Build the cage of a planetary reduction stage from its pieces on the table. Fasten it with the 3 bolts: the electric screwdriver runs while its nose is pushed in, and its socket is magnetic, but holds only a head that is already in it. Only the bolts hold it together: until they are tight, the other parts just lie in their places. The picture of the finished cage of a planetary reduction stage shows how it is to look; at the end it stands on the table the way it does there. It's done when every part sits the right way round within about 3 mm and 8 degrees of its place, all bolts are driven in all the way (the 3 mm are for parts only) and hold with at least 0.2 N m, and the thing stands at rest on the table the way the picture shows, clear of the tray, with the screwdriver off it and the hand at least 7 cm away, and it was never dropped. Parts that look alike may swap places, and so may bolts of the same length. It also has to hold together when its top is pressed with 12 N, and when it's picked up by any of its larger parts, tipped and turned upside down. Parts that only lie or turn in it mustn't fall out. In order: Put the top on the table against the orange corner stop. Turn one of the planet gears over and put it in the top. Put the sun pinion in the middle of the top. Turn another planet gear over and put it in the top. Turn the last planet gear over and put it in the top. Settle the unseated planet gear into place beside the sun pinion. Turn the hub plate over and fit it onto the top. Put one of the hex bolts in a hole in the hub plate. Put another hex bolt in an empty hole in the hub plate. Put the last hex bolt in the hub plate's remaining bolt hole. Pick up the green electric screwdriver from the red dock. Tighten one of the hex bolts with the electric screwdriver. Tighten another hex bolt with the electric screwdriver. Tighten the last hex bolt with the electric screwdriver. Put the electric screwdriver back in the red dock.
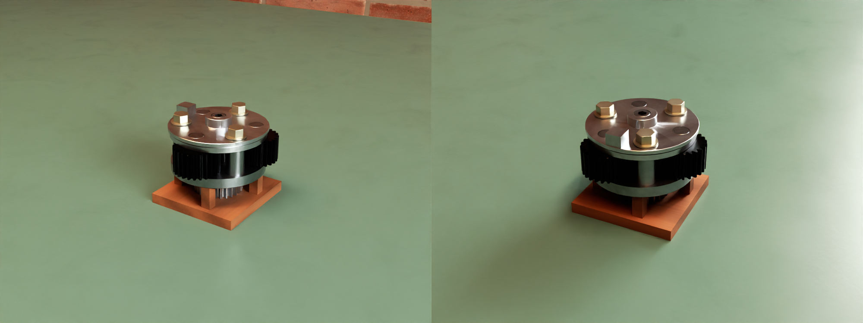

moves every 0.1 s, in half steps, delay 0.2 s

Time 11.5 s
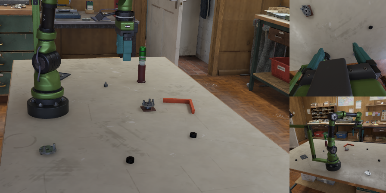C520 R483591592500600501527501404094e412531623

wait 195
R502502502
R506510508
R513520517500498500500
R521532529500496500500
R526544541500496500495
R536556554500494500500
R543564562500494500492
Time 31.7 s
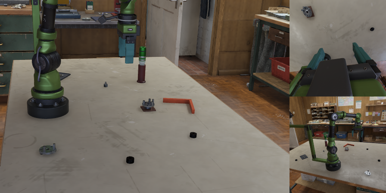C520 R487596597500600501529501404094e414531623

R543566570500494500500
R539566572500492498500
R537566572500492498500
R537566572500494500495
R535568574500494500500
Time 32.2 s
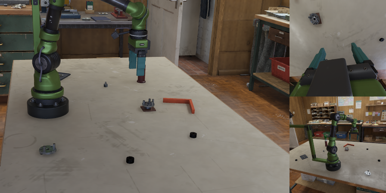C520 R496612612500600501534501406086e422533623

R531566575502492498500
R527564575502494498500
R525564571500494500496
R523564565500494500500
R520562555500494498500
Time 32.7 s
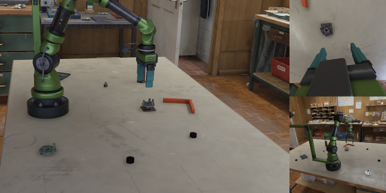C520 R505630632499600501539501408081e436537625

R514558539
R509552524
R503540512
R502526504500500500503
R500512500
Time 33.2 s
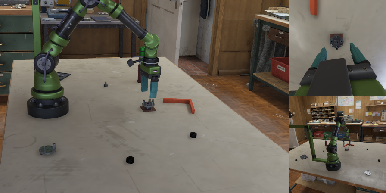C520 R509646645500600500543500410077e448544629

hold
R500500500500498500496
hold
hold
hold
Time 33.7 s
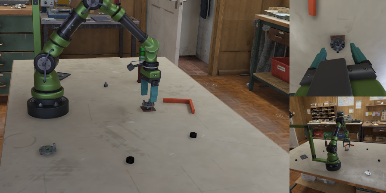C520 R509650645500600500544500410078e450545629

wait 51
R500502500
R500510500
R500520500
R500528498
R500530498
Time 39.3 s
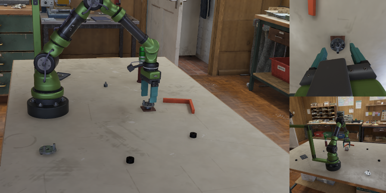C520 R510651645500600500544500410076e450545629

R500522500
R500512502
R500506500
hold
hold
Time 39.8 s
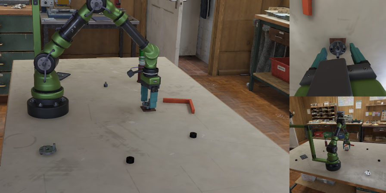C520 R510656645500600500544500410076e453548630

R500500500500500500460
R500500500500500500460
R500500500500500500460
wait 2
R500500500500500500460
R500500500500500500490
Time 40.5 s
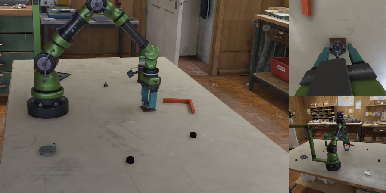C520 R510657645499600500544500410058e453548630

R500500500500500500490
R500500500500500500490
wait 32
R500496500
R500486500
R510476502500502500500
R526468509500506500500
R545470518500510500500
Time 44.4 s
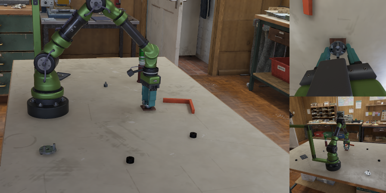C520 R510654645499600500543500410055e453547630

R565480525500514500500
R581490530500516500500
R591494532500518498500
R593498532500520498500
R589502532500520498500
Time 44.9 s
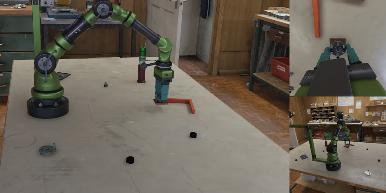C520 R526650651499600500533500406055e459553633

R579506530500516498500
R563512523500512498500
R545518512500508498500
R524520507
R508516502500502500500
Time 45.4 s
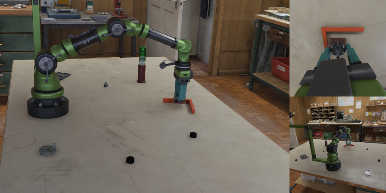C520 R546652658499600500519500402055e472573640

hold
hold
hold
hold
hold
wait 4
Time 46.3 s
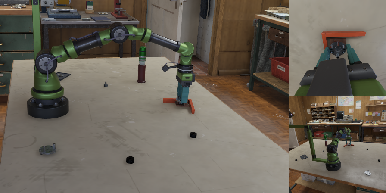C520 R548655659499600500517500402055e475578641

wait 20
R502502502
R506508504500498500500
R510510506
R508508506
R506504506
R506500506
R506500504
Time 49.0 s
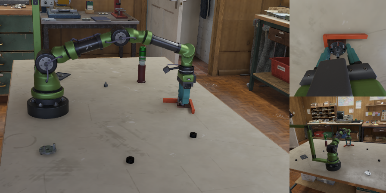C520 R549657660499600500518500402055e476582642

R506500504
hold
R506502504
R506504504502498498514
R506504504502498496512
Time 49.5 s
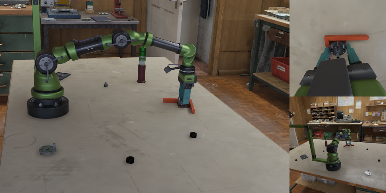C520 R550657661498600500518500402055e477585643

hold
hold
hold
R500502500500500500500
R500496500
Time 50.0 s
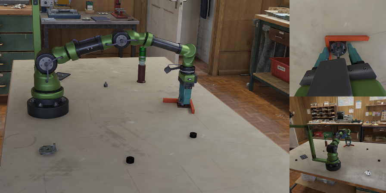C520 R551657661499600500518500402069e477585643

R500488500
R500476502
R500466500
R500466500
R500474500
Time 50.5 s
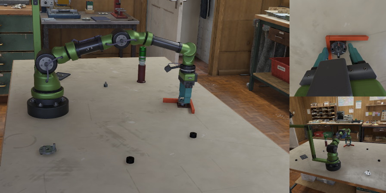C520 R551654662499600500518500402067e477584643

R500484500
hold
hold
hold
hold
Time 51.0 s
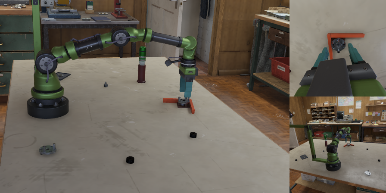C520 R551649662499600500518500402067e476583643

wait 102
R500494498
R502484494
R507478478500502498503
R512478457500504494500
R515482431500504492494
R520490413500504492500
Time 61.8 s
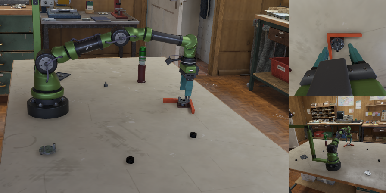C520 R551646660500600500518500402067e476582642

R523496399500506492487
R521500391500506490500
R515500389501508488488
R511500388500508490500
R507498388500506490496
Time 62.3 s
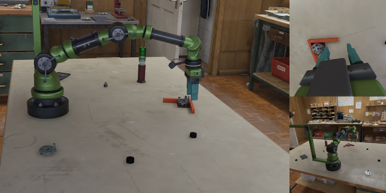C520 R556643636508600501513499401057e475576630

R501498388500506490500
R495498390502506490496
R491500389502506490500e479484437
R487506395500506490500
R485510401500506490500
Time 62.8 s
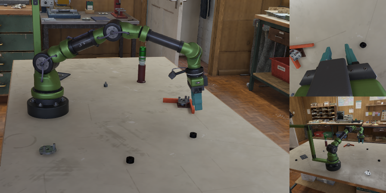C520 R557643606517598501507500400046e472571615

R486520417500506492496
R491536440500504494500
R494544466
R497536486
R498524498
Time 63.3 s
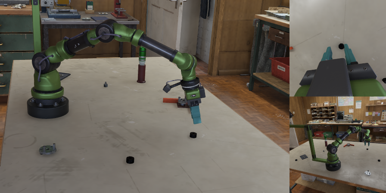C520 R554648582525597501502500400042e468571602

hold
R500502500
hold
hold
hold
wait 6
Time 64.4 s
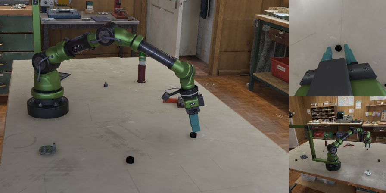C520 R554653580526597501502500400042e468573601

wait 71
R500500500502498496500
R500502500504496492500
R500504500507490488500
R500506502509484482500
R498506502511478474500
R498506502514476467500
R500504500514476463500
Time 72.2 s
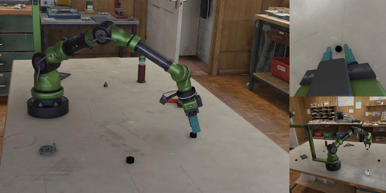C520 R554654581534594507509504401042e465571596

R500504500514476463500e455518428
R498504500510474464500e466518446
R498506500508476464500e483512471
R500504500506480466500e495508488
R498504500501482472500e500508494
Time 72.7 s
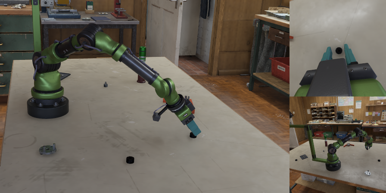C520 R553656581558577527533508406042e454572579

R498504500499486480500e500508496
R500506500501492488500
R504508502500496494500e504510498
R506510502
R506512504e512504509
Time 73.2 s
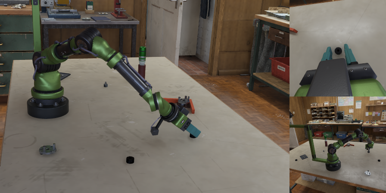C520 R553657580569562538547501412042e454575577

hold
Re508498508
hold
R500500500500500500497e506496508
hold
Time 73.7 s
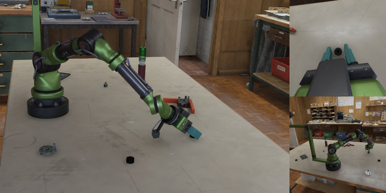C520 R554659581569562538548501412042e456576579

hold
hold
R500500500500500500497
hold
R500500500500500500497
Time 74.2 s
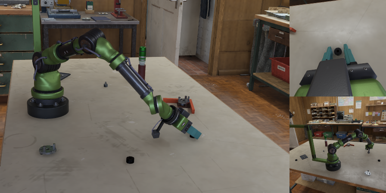C520 R554659581569562538548501412039e456575580

hold
R500500500500500500497
hold
R500500500500500500497
hold
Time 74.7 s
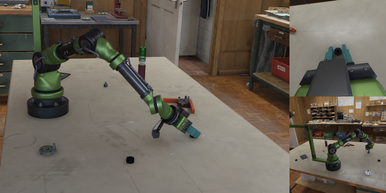C520 R554659581569562538548501412030e456575579

R500500500500500500497
hold
R500500500500500500497
hold
R500500500500500500497
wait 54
R502492500
R502482502e501484514
R497472512492498504500
R495470524485496511500
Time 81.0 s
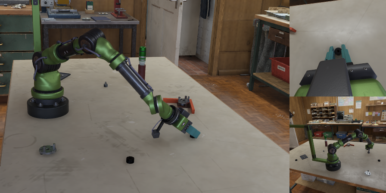C520 R554659581569562538548501412025e456575580

R492476536477492519500
R490486548471490525500
R488496553469492529500
R486500553469494531500
R484502551468494533500
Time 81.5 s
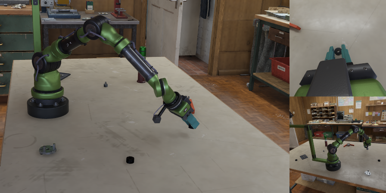C520 R552652588559575531553493415025e459564594

R482504549470494533500
R484504547472494535500
R484504545472496537500
R482502545472496537500
R480502543474494537500
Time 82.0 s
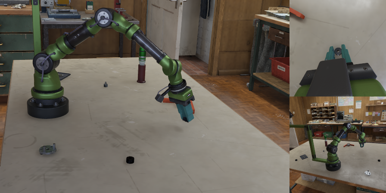C520 R548653602531594510561488422025e466561619

R478502545474494537500
R478502547476492537500
R478504551478492537500
R478506549480490537500
R480512543483490531500
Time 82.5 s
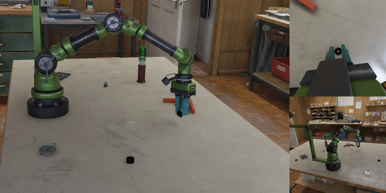C520 R542653616495599485570493429025e473573638

R484518533487494523500
R491524522493496514500
R496528508
R498522502
R500512500
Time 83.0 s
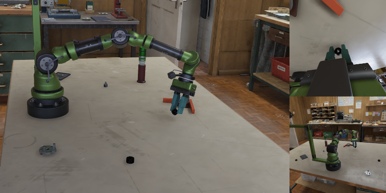C520 R538658625475593472575500434025e477586643

R500506500
R500504500500500500507
hold
hold
hold
hold
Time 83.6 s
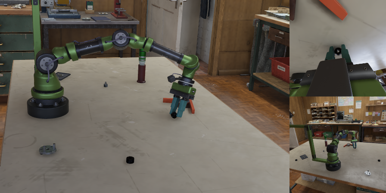C520 R538660625475593472575500434025e477586643

hold
hold
hold
hold
hold
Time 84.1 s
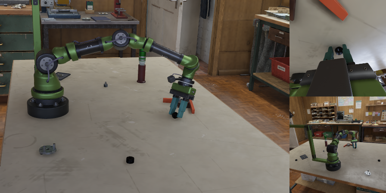C520 R538660625475593472575500434032e477586643

hold
hold
hold
hold
hold
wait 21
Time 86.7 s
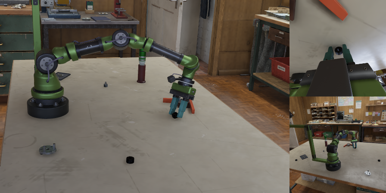C520 R538660625475593472575500434032e477586643

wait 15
R500500500504500496500
R500500500510500492500
R500500500517500487500
R500498502525500479500
R500498502531500471500
R502496502535500470500
R502496502536500468500e470438457
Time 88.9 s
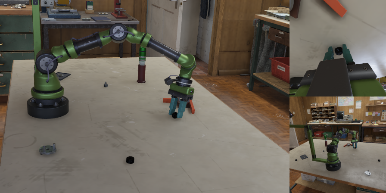C520 R538660625488598487575501434032e472573639

R502496500538500468500
R500498500538500468500
R502498498538500468500
R502496500538500468500
R500496500538500468500
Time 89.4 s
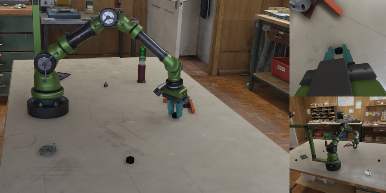C520 R538660625517596521575501434032e465560623

R500496500538500468500
R500496500536500468500
R500498500531500471500
R500498500527500475500e482532419
R500496498521500483500
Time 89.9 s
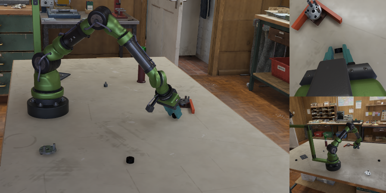C520 R538659625541578547575501434032e459559602

R500498498513500489500e493516472
R500498500506500494500
R498500500504500496497e502502500
hold
hold
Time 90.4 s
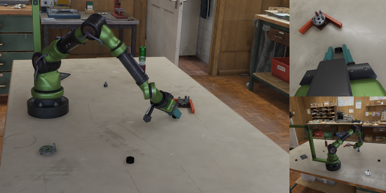C520 R538658625552563558575500433032e456565589

R500500502
R500500502500500500497
hold
R500500500500500500497
hold
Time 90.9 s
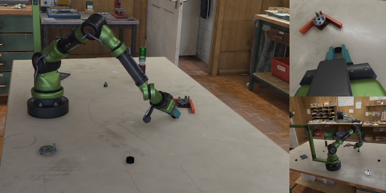C520 R538659625552561559575500433026e457565589

R500500500500500500497
hold
R500500500500500500497
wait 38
R500498500
R500488500500500502500
R500478502500502506500
R502478506499506514500
R500484510499510524500
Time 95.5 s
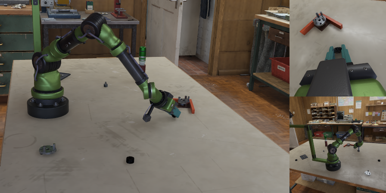C520 R538657625552562559574501433025e456564590

R499490516497514532500
R499498520492518538500
R499502522488518541500
R499504522486516541500
R499502520482516541500
